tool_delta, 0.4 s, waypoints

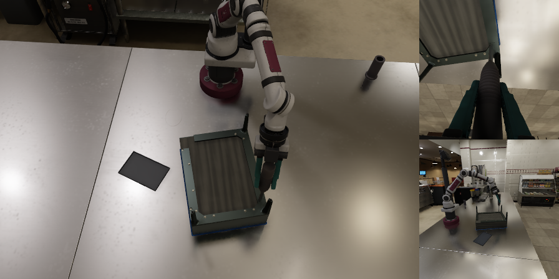R 146 885 429, -5 91 -42, 99 0 -12, 32. Camera 1108, 0 84 54, 100 0 0

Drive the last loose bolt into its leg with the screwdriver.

R502500504500500500468
